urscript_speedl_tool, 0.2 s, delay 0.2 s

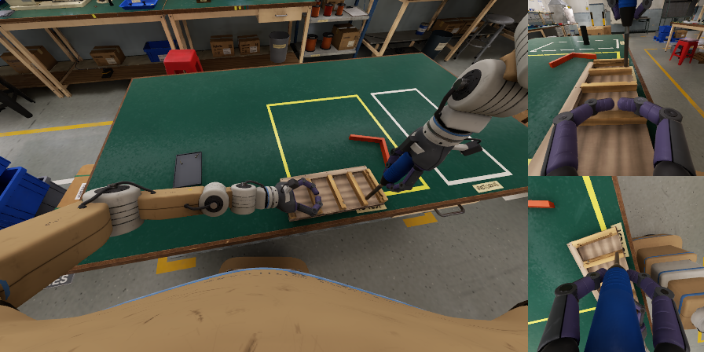R 318 376 237, 0 100 1, -18 1 -98, 24, tips 0 -20 146, 0 21 146. L 168 480 238, 95 28 17, 18 0 -98, 3, tips 0 10 130, 0 -10 131. Base. Head 0 57. Camera 531, 0 84 54, 100 0 0

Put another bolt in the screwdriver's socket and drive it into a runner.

speedl(in_tool([0.000, 0.001, 0.025, 0.00, 0.00, 0.00]), a=5) # right
rq_move(236) # right
set_thumb([0.000, 0.000, 0.000]) # right
set_index([0.000, 0.000, 0.000]) # right
speedl(in_tool([0.000, 0.000, 0.000, 0.00, 0.00, 0.00]), a=5) # left
rq_move(248) # left
set_thumb([0.000, 0.000, 0.000]) # left
set_index([0.000, 0.000, 0.000]) # left
set_base([0.000, 0.000, 0.00])
set_head([0.00, 0.00])
